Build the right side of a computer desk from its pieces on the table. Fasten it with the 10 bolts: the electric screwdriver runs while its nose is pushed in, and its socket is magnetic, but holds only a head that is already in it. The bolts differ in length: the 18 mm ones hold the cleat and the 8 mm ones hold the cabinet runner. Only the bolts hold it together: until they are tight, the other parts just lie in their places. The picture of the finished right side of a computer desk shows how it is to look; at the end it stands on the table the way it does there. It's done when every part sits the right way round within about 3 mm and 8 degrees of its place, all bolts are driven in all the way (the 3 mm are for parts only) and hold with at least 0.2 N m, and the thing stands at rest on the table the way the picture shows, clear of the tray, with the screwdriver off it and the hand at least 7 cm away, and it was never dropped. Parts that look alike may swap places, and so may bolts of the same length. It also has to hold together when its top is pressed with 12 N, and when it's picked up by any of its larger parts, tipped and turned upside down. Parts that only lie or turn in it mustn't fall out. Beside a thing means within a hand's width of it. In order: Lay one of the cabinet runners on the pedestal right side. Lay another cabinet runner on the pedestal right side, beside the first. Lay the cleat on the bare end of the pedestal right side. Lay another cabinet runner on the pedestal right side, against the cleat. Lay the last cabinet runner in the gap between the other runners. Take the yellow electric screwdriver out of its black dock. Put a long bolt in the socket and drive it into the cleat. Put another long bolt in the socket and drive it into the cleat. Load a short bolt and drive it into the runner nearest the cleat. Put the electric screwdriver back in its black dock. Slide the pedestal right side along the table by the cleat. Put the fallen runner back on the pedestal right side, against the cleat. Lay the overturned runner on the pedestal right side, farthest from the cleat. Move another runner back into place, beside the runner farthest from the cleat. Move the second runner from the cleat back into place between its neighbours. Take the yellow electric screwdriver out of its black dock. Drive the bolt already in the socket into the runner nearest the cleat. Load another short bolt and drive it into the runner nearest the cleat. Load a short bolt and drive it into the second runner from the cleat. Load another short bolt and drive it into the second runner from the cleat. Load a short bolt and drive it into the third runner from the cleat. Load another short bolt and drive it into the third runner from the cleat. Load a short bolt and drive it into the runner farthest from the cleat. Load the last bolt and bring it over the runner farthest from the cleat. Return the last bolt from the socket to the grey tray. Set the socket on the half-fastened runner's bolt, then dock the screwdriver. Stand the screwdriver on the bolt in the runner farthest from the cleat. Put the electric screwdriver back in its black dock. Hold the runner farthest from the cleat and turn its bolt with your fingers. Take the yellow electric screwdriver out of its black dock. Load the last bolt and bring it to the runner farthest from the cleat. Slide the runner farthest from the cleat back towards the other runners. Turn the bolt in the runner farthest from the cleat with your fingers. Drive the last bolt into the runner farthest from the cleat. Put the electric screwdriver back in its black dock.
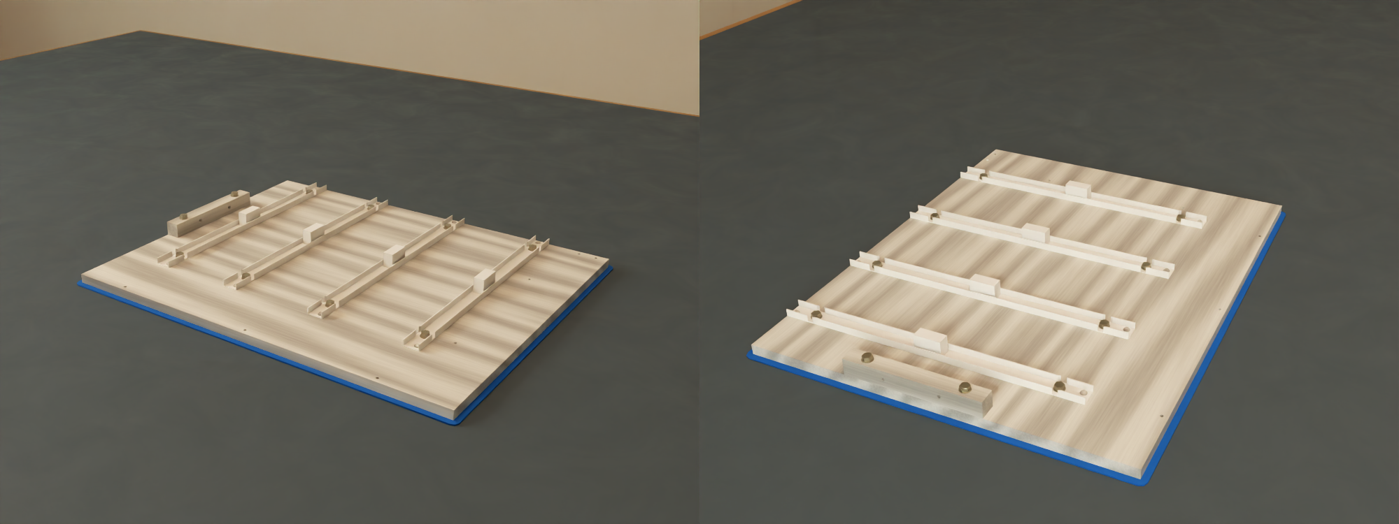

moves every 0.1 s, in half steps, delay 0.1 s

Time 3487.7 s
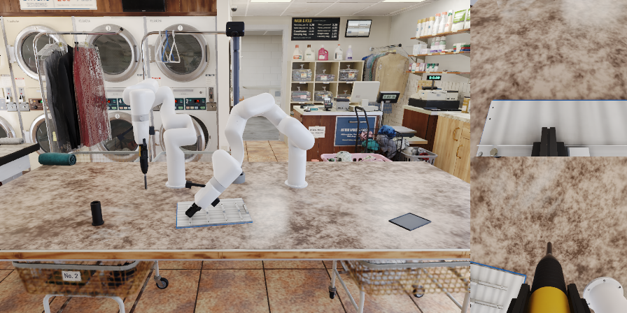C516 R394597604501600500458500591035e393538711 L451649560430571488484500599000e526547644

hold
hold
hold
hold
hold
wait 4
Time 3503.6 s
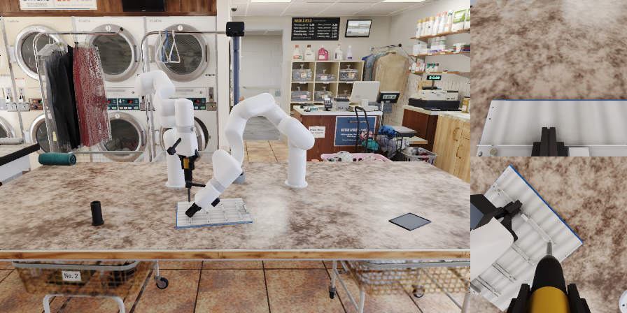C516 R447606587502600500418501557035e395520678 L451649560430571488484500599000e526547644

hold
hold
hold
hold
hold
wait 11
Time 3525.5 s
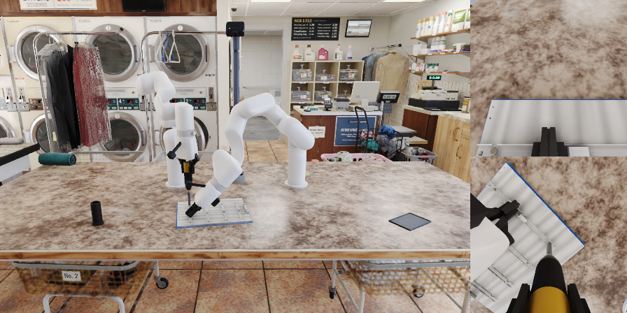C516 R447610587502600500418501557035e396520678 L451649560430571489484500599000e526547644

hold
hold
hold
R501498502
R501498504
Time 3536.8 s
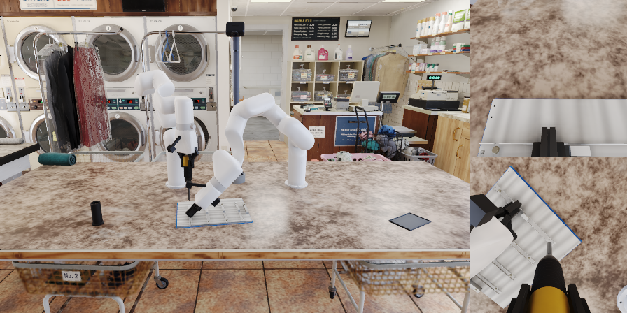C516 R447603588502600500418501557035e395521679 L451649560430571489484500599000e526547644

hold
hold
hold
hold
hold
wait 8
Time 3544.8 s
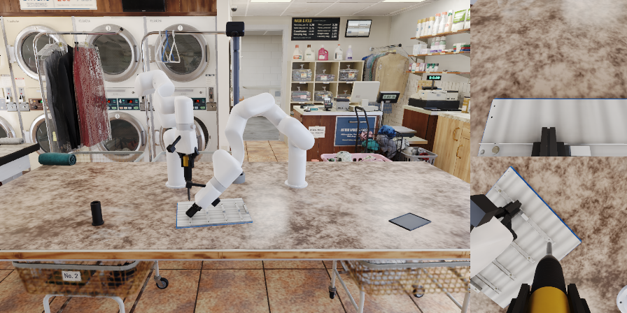C516 R447603588502600500418501557035e395521679 L451649560430571489484500599000e526547644

L498482491500500500514
L503486472500500500507
L509496455500500500509
L509498449
L507502454e499518471
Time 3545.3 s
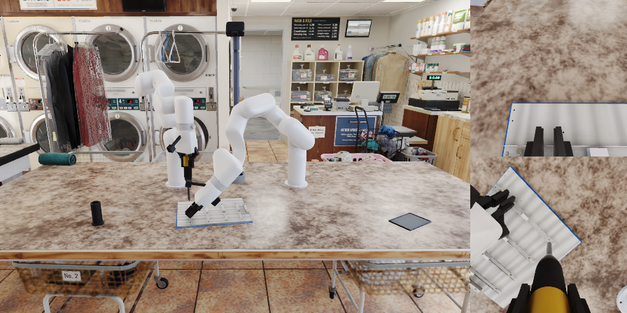C516 R447603588502600500418501557035e395521679 L452646553430571489484500599007e526547642

L506506467
L505508479
hold
hold
L500498500500500500505
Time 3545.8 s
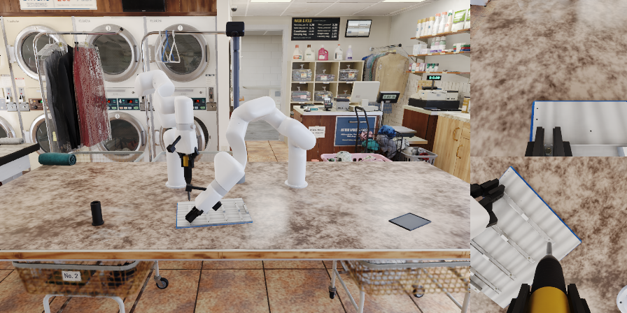C516 R447603588502600500418501557035e395521679 L453648547430571489484500599008e526551637

L500500500
hold
hold
L500500500500498500496
hold
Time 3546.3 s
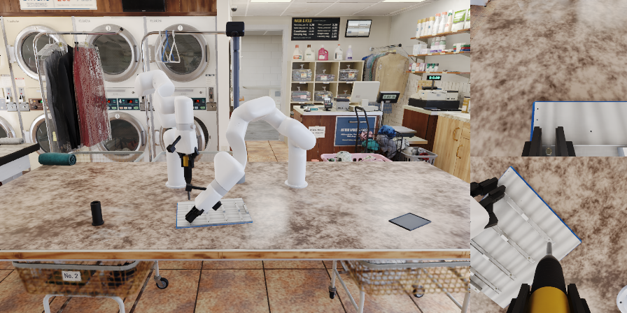C516 R447603588502600500418501557035e395521679 L453647546430571489484500599013e526551637

L500500500500500500500
hold
hold
hold
hold
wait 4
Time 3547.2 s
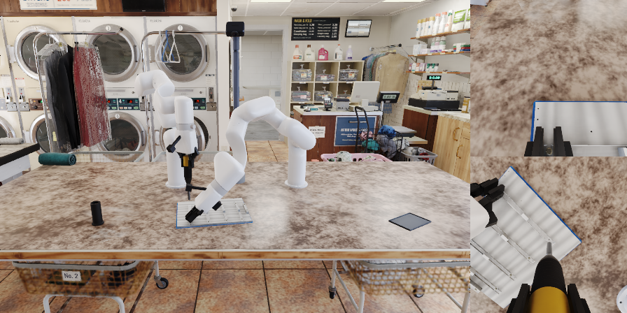C516 R447603588502600500418501557035e395521679 L453647546430571489484500599009e526551637

hold
hold
hold
hold
hold
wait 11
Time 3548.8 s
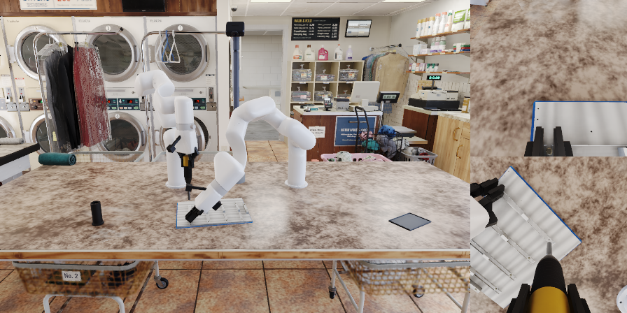C516 R447603588502600500418501557035e395521679 L453647546430571489484500599009e526551637

hold
hold
hold
hold
hold
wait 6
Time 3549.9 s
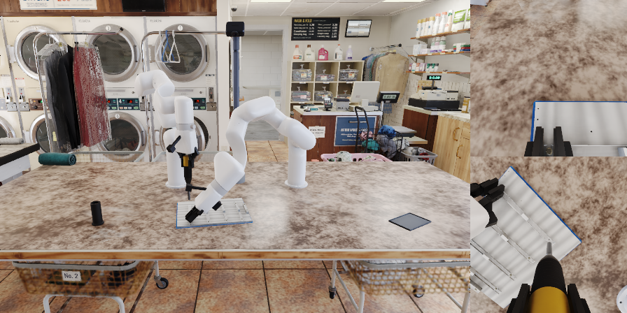C516 R447603588502600500418501557035e395521679 L453647546430571489484500599009e526551637

hold
hold
hold
hold
hold
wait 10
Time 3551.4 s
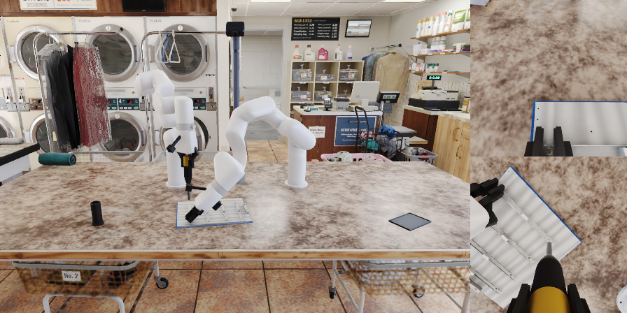C516 R447603588502600500418501557035e395521679 L453647546430571489484500599009e526551637

hold
hold
hold
hold
hold
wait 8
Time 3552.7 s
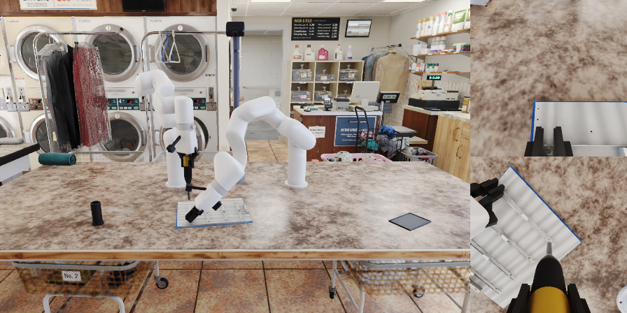C516 R447603588502600500418501557035e395521679 L453647546430571489484500599009e526551637

hold
hold
hold
hold
hold
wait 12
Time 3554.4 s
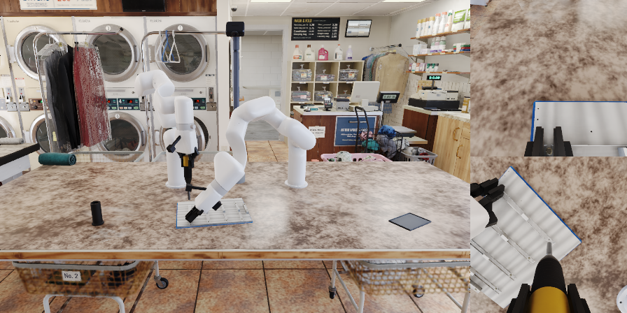C516 R447603588502600500418501557035e395521679 L453647546430571489484500599009e526551637

hold
hold
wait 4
R494496507
R483492516 L498498501
R474488529
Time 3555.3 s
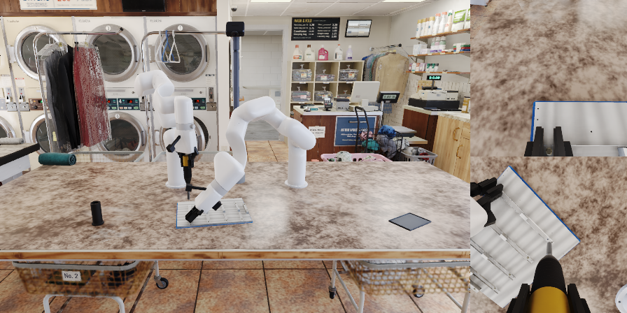C516 R446603589501600500418501557035e394521680 L453647546430571489484500599009e526551637

R470484536
R467484541 L500500498500492500500
R465482541e465536547 L500500498500480500500
R465484541 L500500502500474500500
R468484537 L500500502500472500500
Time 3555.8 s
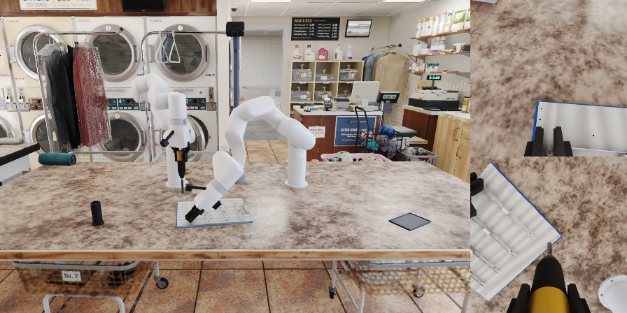C516 R437599599502600499418502557035e386529692 L453647546432571482475500597009e525551639

R476488531 L502502499500470500500
R480490522 L500500500498470500500e493500519
R488494514 L500500500498470500500
L498500501500470500500
L498502501500470500500
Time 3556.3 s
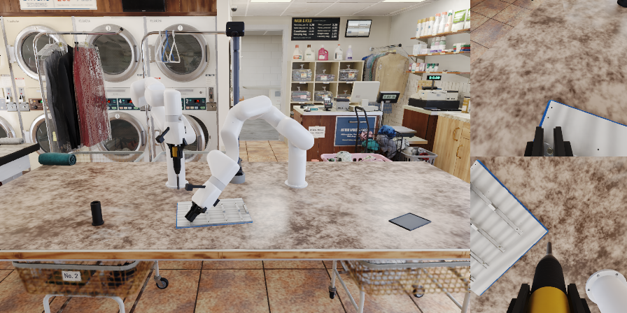C516 R432597605502600500418501557035e382536700 L453647546439571464449500586009e523551644

L500500500498470500500
L498500500500478500500
hold
hold
hold
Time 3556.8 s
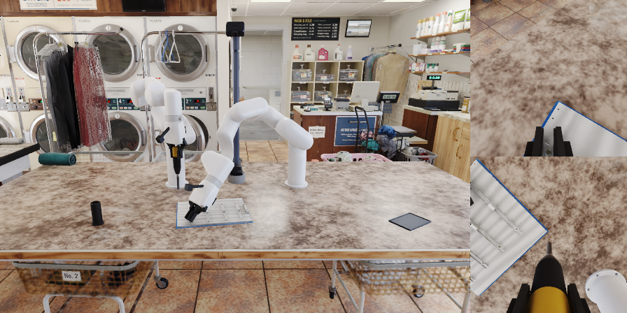C516 R432597605502600500418501557035e382536700 L453647546447571454434500575009e521553648

hold
hold
hold
hold
hold
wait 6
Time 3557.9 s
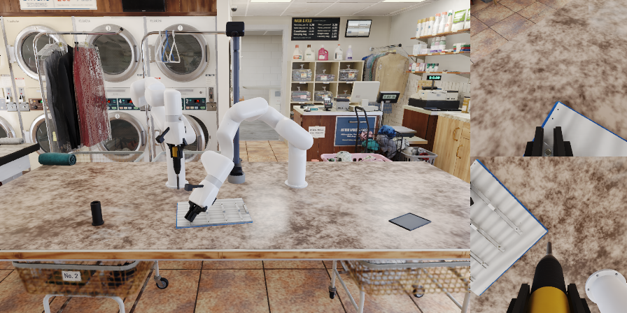C516 R432597605502600500418501557035e382536700 L453647546447571454434500575009e521553648

hold
hold
hold
hold
hold
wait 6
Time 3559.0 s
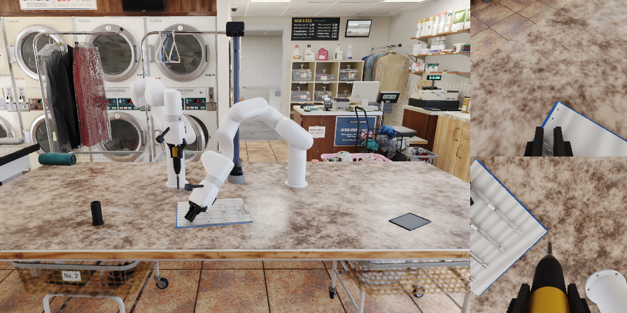C516 R432597605502600500418501557035e382536700 L453647546447571454434500575009e521553648

hold
hold
hold
hold
hold
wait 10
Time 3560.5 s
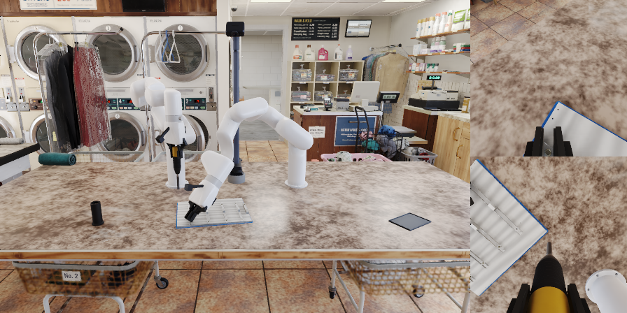C516 R432597605502600500418501557035e382536700 L453647546447571454434500575009e521553648

hold
hold
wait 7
L500500500500498500491
hold
L500502500
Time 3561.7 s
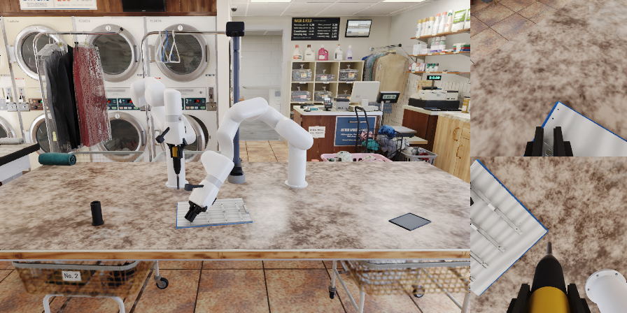C516 R432597605502600500418501557035e382536700 L453647546447571453434500575009e521553648

hold
hold
hold
hold
hold
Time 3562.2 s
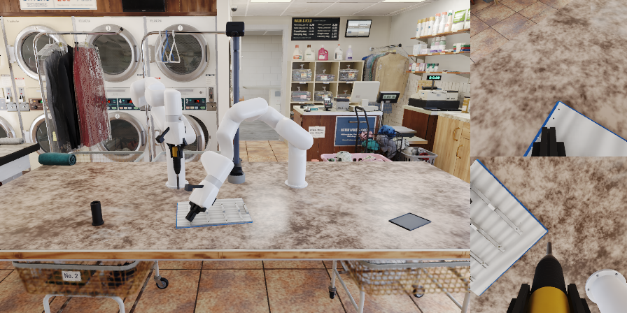C516 R432597605502600500418501557035e382536700 L453647546447571453434500575000e520554648

hold
hold
hold
hold
hold
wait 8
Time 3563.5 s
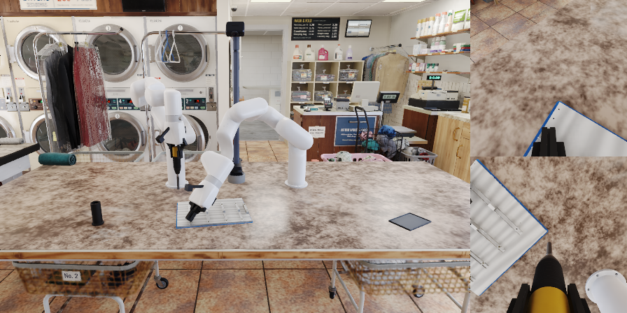C516 R432597605502600500418501557035e382536700 L453647546447571453434500575000e520554648

hold
hold
hold
hold
hold
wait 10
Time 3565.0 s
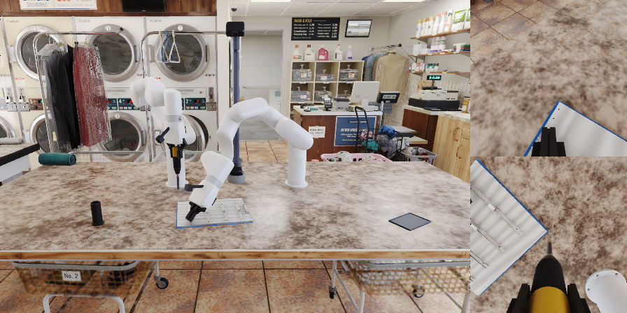C516 R432597605502600500418501557035e382536700 L453647546447571453434500575000e520554648

hold
hold
hold
hold
hold
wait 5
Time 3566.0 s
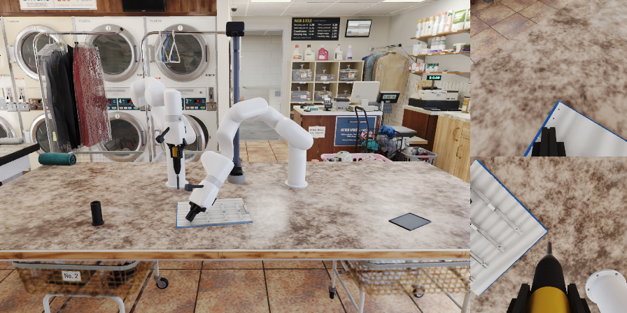C516 R432597605502600500418501557035e382536700 L453647546447571453434500575000e520554648

hold
hold
L500502500
hold
hold
L500500500
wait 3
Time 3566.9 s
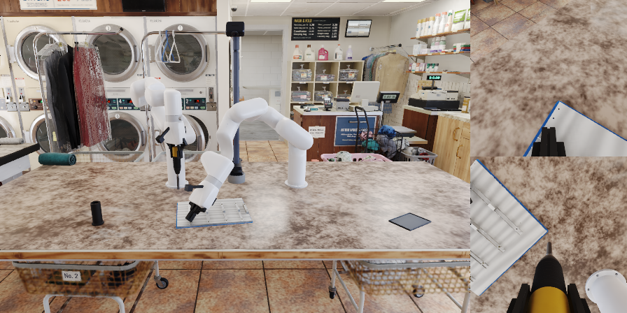C516 R432597605502600500418501557035e382536700 L453648546447571453434500575000e520554648

hold
hold
hold
hold
hold
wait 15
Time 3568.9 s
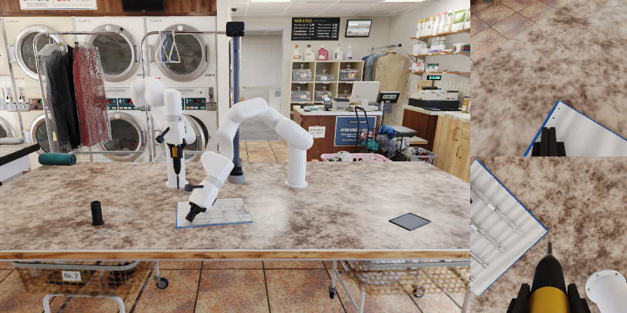C516 R432597605502600500418501557035e382536700 L453648546447571453434500575000e520554648

hold
hold
hold
hold
hold
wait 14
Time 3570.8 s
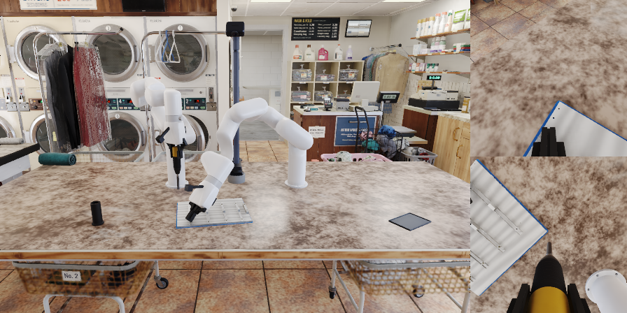C516 R432597605502600500418501557035e382536700 L453648546447571453434500575000e520554648

L500502500
hold
hold
hold
hold
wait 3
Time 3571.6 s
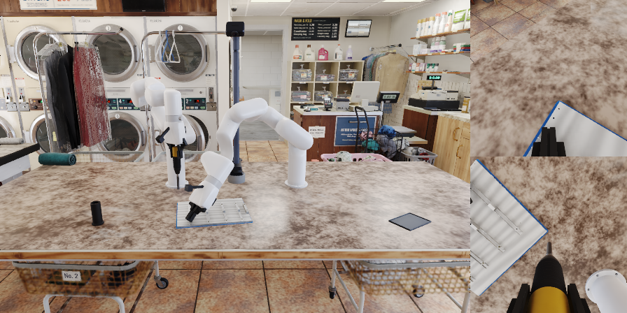C516 R432597605502600500418501557035e382536700 L453648546447571453434500575000e520554648

hold
hold
hold
hold
hold
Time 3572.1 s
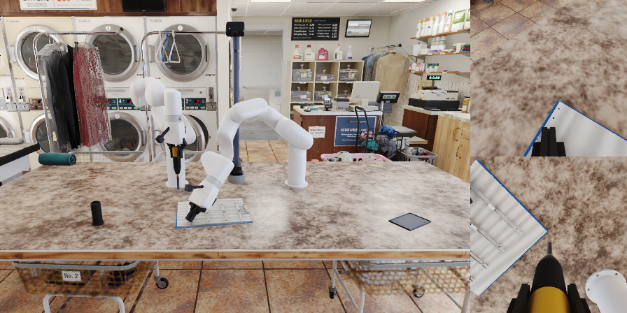C516 R432597605502600500418501557035e382536700 L453648546447571453434500575000e520554648

hold
hold
hold
hold
hold
hold
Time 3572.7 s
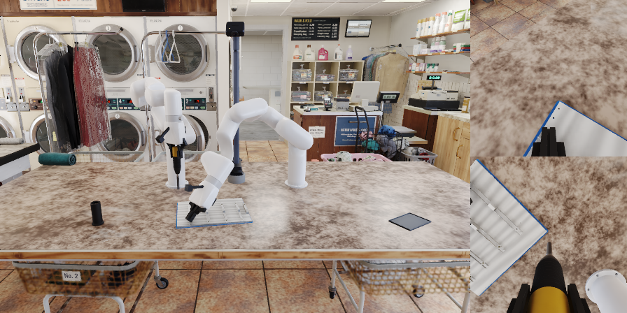C516 R432597605502600500418501557035e382536700 L453648546447571453434500575000e520554648

hold
hold
hold
hold
hold
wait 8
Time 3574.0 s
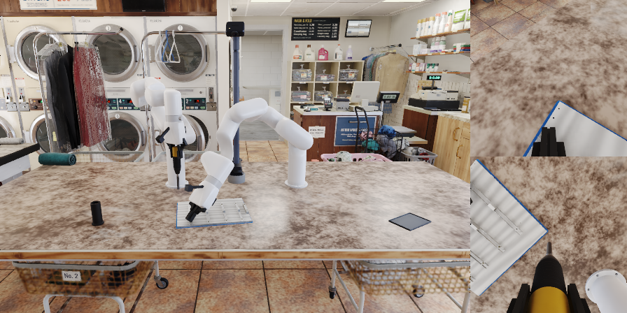C516 R432597605502600500418501557035e382536700 L453648546447571453434500575000e520554648

hold
hold
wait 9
L500502502
hold
hold
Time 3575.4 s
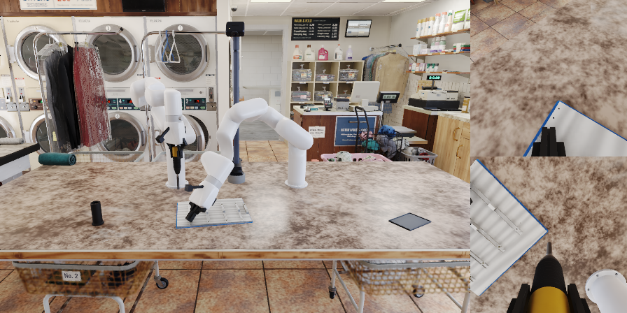C516 R432597605502600500418501557035e382536700 L453648546447571453434500575000e520554648

hold
hold
hold
hold
hold
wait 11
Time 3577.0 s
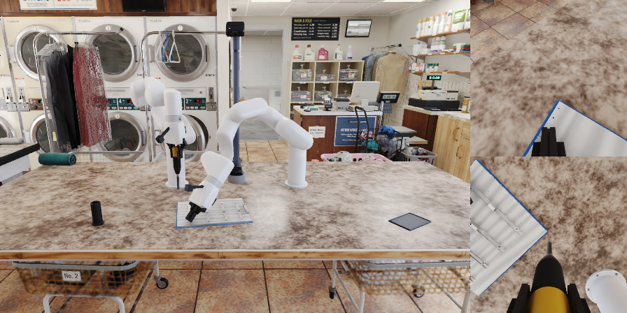C516 R432597605502600500418501557035e382536700 L453648546447571453434500575000e520554648

hold
hold
hold
hold
hold
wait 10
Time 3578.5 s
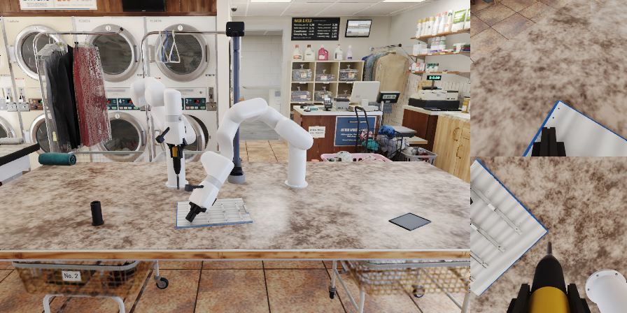C516 R432597605502600500418501557035e382536700 L453648546447571453434500575000e520554648

hold
hold
hold
hold
hold
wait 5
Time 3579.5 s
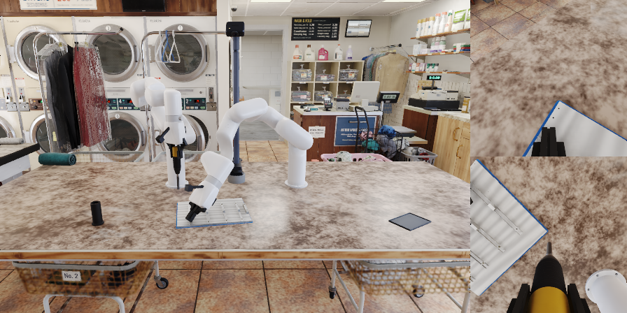C516 R432597605502600500418501557035e382536700 L453648546447571453434500575000e520554648

hold
hold
hold
hold
hold
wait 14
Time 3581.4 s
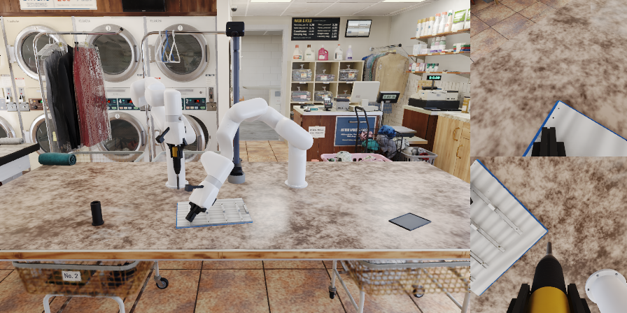C516 R432597605502600500418501557035e382536700 L453648546447571453434500575000e520554648

hold
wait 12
L502504500
L502506500
hold
L502508500500504498500
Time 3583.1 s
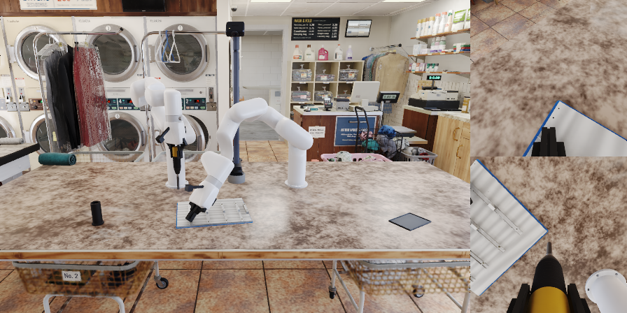C516 R432597605502600500418501557035e382536700 L453648546447570453434500575000e520554648

L502508500500518498500e507494487
L502508500500530498500
L502508500500536500500
L502508500500538500500
L502508500500538500500e512496470
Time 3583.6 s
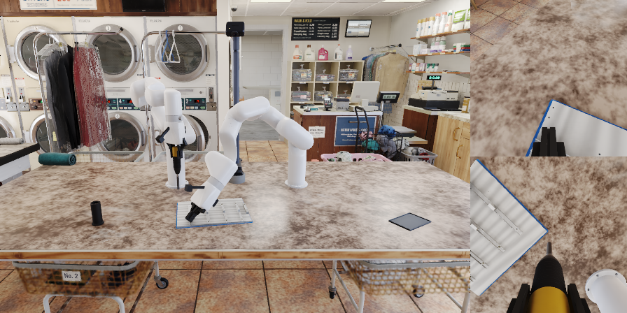C516 R432597605502600500418501557035e382536700 L453648546439571464449500586000e522552645

L502508500500538498500
L502508500500538498500
L502508500500538500500
L502508500500538500500
L502508500500538498500
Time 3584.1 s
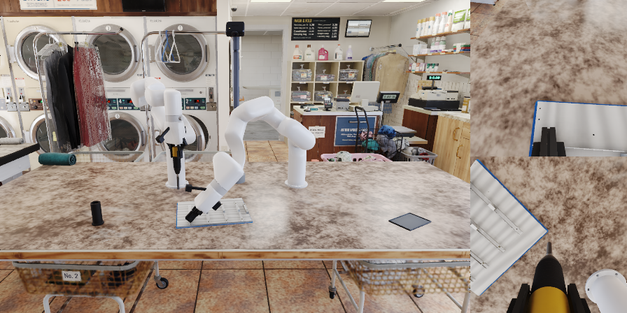C516 R432597605502600500418501557035e382536700 L453648546430571487482501598000e525552638

L501508502500538498500e510518459
L501508502502538500500
L501508502502538500500
L501508502500538500500
L501508502500538500500
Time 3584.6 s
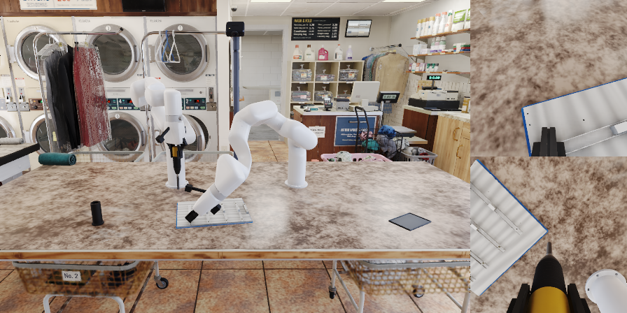C516 R432597605502600500418501557035e382536700 L453648547431571514520500598000e527558626

L502508500500532500500
L504508501500520498500
hold
hold
hold
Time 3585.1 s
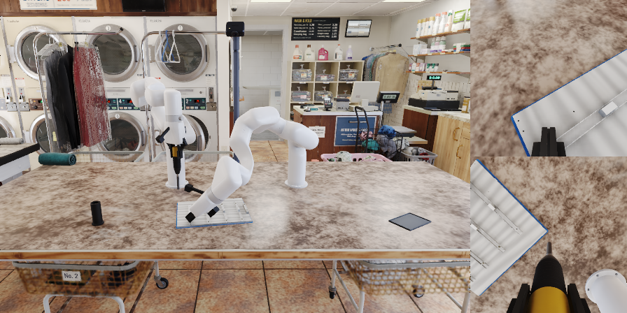C516 R432597605502600500418501557035e382536700 L453648547435571527539500592000e528563621

hold
L502508500
hold
hold
hold
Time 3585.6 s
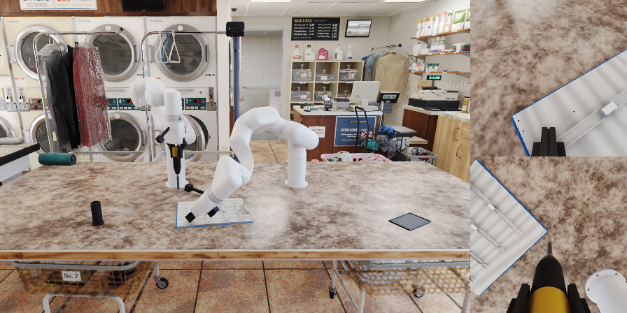C516 R432597605502600500418501557035e382536700 L453648547435571527539500592000e528563621

hold
hold
hold
hold
hold
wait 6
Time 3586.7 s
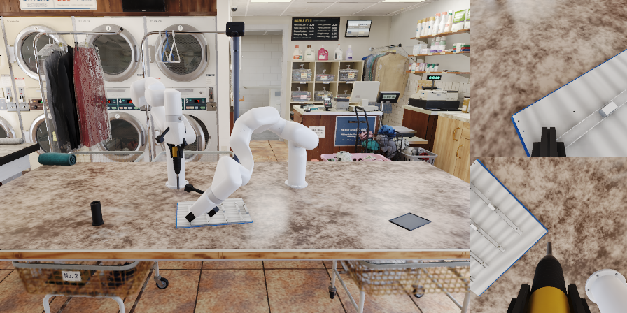C516 R432597605502600500418501557035e382536700 L453648547435571527539500592000e528563621

hold
hold
hold
hold
hold
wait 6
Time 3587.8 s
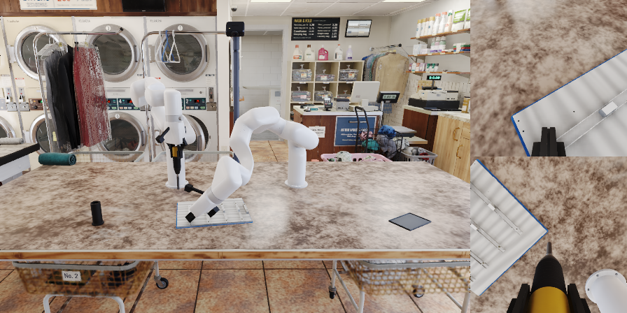C516 R432597605502600500418501557035e382536700 L453648547435571527539500592000e528563621

hold
hold
hold
hold
hold
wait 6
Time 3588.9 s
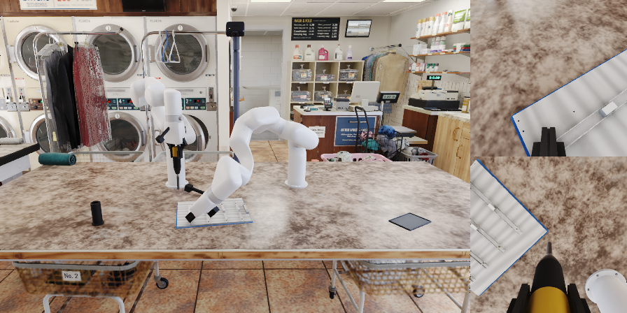C516 R432597605502600500418501557035e382536700 L453648547435571527539500592000e528563621

hold
L502506500
L501502502
L501500502
L500498500500500500514
